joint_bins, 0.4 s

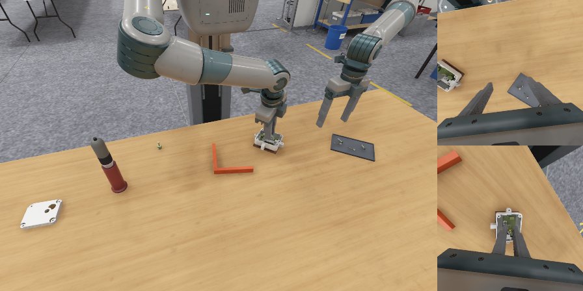R joints 79 13 -108 104 -98 61 55, 456 65 53, -14 20 -97, -57 78 25, 16. L joints 75 56 -97 119 73 -77 65, 496 295 88, 0 0 -100, 0 100 0, 98. Torso joints 749. Base. Camera 994 -313 589, -69 23 -69, 32 95 0

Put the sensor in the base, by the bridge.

132 121 125 129 123 136 139 0 128 128 128 128 128 128 128 196 128 128 128 128
